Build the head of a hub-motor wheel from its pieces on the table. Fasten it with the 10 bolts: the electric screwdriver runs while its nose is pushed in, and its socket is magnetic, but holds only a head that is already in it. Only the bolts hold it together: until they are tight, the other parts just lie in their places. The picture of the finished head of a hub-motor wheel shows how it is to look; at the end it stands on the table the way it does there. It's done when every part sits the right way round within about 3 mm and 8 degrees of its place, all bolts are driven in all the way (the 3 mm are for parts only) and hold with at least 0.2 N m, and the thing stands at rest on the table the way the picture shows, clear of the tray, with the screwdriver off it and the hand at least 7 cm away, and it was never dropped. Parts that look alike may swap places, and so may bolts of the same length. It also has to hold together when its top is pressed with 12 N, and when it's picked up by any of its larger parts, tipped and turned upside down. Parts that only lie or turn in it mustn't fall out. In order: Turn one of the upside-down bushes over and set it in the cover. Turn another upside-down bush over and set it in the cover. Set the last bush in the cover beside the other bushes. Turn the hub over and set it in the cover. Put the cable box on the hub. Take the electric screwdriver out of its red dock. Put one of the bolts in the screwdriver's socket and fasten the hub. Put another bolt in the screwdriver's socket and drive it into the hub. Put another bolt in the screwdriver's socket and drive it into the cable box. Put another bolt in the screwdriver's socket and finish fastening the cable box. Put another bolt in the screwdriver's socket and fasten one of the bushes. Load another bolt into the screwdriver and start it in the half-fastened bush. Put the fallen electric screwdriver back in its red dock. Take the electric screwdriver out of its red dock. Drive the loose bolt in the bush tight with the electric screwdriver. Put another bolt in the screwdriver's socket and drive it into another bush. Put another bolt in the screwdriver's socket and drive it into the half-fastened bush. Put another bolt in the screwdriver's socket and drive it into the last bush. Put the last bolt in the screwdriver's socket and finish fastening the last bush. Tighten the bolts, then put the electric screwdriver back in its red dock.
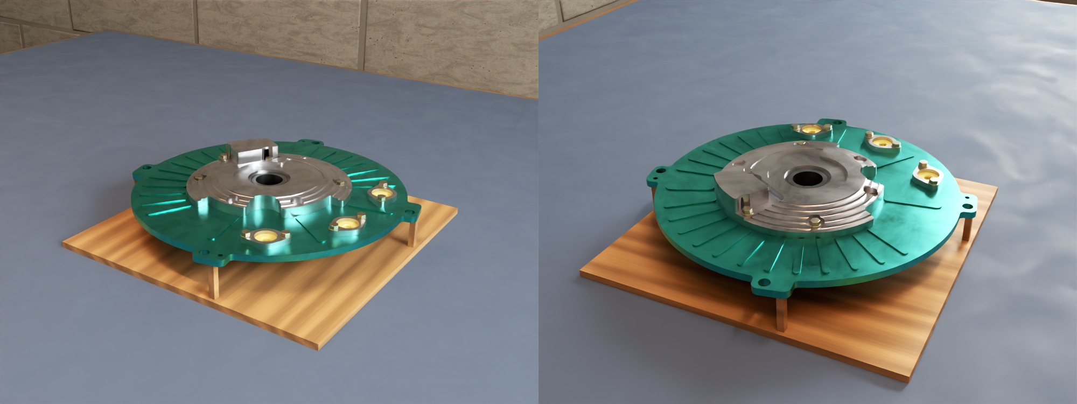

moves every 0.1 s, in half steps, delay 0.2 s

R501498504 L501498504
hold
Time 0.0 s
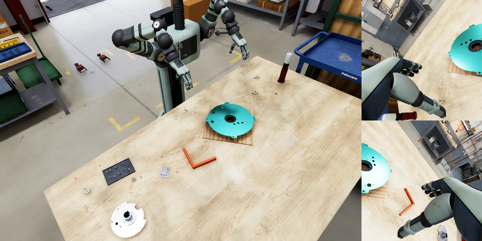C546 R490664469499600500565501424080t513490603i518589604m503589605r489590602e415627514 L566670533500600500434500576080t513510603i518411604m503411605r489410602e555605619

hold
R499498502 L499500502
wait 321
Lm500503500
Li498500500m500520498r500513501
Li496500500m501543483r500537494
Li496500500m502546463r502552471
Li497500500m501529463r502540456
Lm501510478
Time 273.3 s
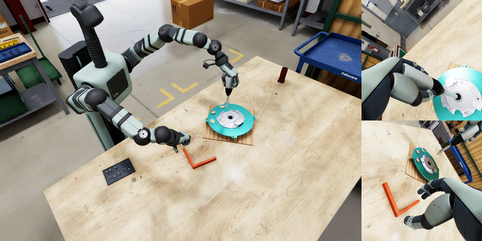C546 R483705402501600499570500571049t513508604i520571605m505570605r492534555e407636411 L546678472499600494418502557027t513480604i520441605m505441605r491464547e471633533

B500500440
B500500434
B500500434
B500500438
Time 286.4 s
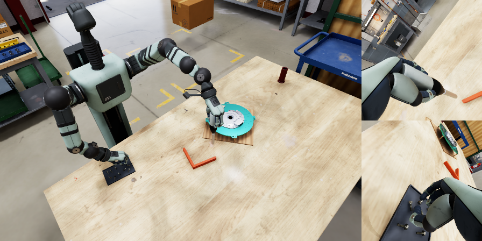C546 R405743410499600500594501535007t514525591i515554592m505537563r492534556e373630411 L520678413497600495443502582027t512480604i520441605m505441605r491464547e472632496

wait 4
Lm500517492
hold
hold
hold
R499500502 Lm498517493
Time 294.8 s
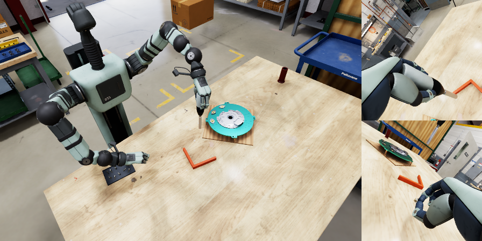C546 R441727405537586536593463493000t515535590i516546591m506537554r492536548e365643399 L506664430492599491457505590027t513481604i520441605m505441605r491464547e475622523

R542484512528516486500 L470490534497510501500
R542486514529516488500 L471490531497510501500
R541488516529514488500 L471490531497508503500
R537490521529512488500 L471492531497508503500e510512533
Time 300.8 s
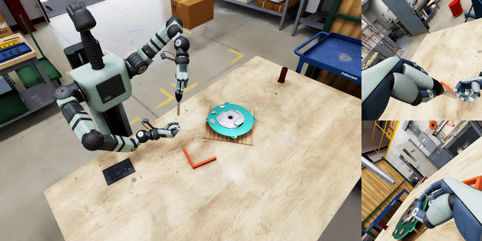C546 R480715449573484567567500426000t515535590i516546591m506537553r492536546e387688405 L484665454483597485488513598027t512481605i520441605m505441605r491464547e481632553

L494522498494518498500
L494514500496512499500
L496506501498508499500
hold
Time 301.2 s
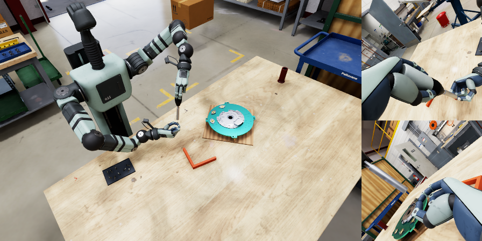C546 R480715449573484567568500426000t515535590i516546591m506537553r492536546e387688405 L483671453482597484504517599027t512481605i520441605m505441605r491464547e483636554

L496498501501502498500
hold
L497496501500500500500
hold
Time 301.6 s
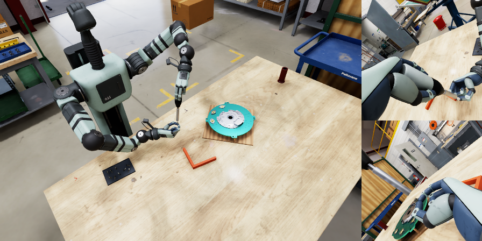C546 R480715449573484567568500426000t515535590i516546591m506537553r492536546e387688405 L483672453482597484508517598027t512481605i520441605m505441605r491464547e483636553

hold
L496496501
hold
hold
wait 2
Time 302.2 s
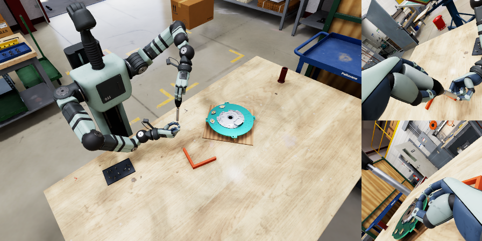C546 R480715449573484567567500426000t515535590i516546591m506537553r492536546e387688405 L483672453482597484508517598027t512481605i520441605m505441605r491464547e483636554

hold
hold
Rt503510494
hold
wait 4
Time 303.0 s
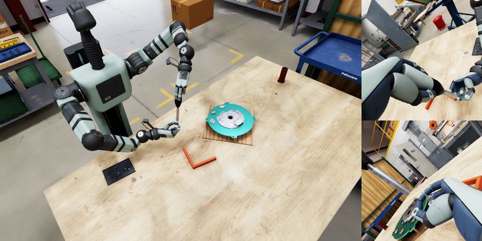C546 R480715449573484567568500426000t516535590i516546591m506537553r492536546e387688405 L483672453482597484508517598027t512481605i520441605m505441605r491464547e483636554

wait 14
L496498501
L494502504499500497500
L494508506499502497500
L494510506
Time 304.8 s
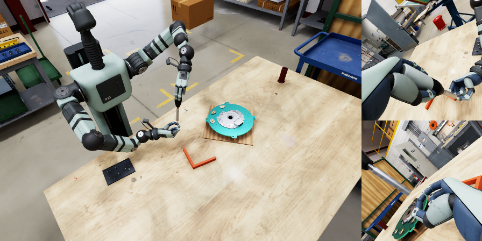C546 R480715449573484567567500426000t516535590i516546591m506537553r492536546e387688405 L483672453482597484508518598027t512481605i520441605m505441605r491464547e483636554

R496496501 L494510504
Rt502510494 L496506501499500497500
L498504499
R498498499
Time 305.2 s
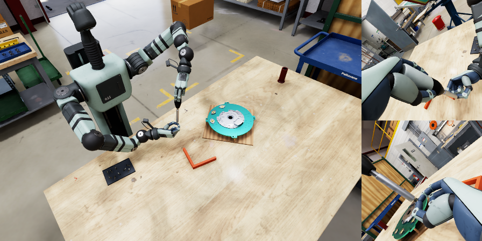C546 R480714449573484567568500426000t516535590i516546591m506537553r492536546e387688405 L482675454483597484509518598027t512481605i520441605m505441605r491464547e484638555

L496500499
hold
L494498498
hold
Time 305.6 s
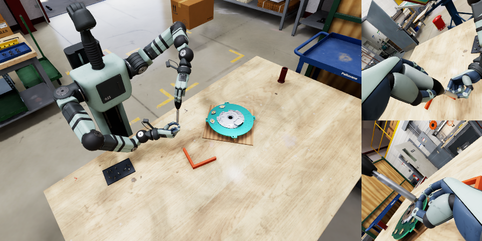C546 R480715449573484567568500426000t516535590i516546591m506537553r492536546e387688405 L482676454483597483509518598027t513481605i520441605m505441605r491464547e484638555

L492498498500502500500
L490498497503506497500
L489500494504512493500
L488498492502514492500
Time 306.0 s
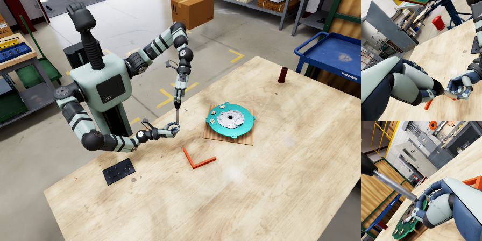C546 R480714449573484567568500426000t516535590i516546591m506537553r492536546e387688405 L482676454483597484510518598027t513481605i520441605m505441605r491464547e484638555

L488496492504512493500t502472489
L489496494504512493500m500516493
L489498494504514493500
L490498492504514493500
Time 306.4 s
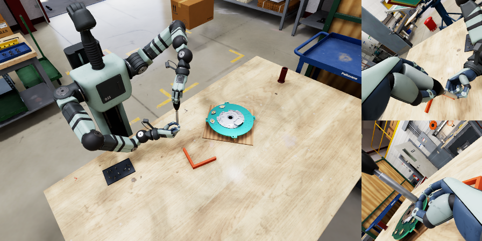C546 R480714449573484567567500426000t516535590i516546591m506537553r492536546e387688405 L480676452488599489522513597027t513481604i520441605m505441605r491464547e483634550

L490498492504512493500
hold
L496496501
hold
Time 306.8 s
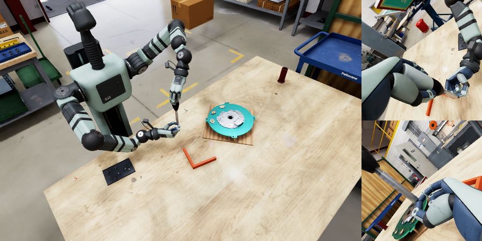C546 R480714449573484567567500426000t516535590i516546591m506537553r492536546e387688405 L479676451492599493530509595027t513481604i520441605m506441605r491464547e482631547

hold
hold
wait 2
L496494501
L497492501
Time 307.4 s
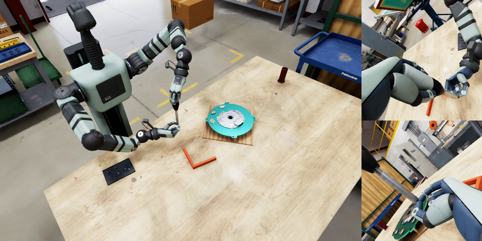C546 R480714449573484567568500426000t516535590i516546591m506537553r492536546e387688405 L479676451492599493530509595027t513481604i520441605m506441605r491464547e482631546

L501488504497502503500
L506486508494502506500
L511484510493500508500
L515484513491500510500
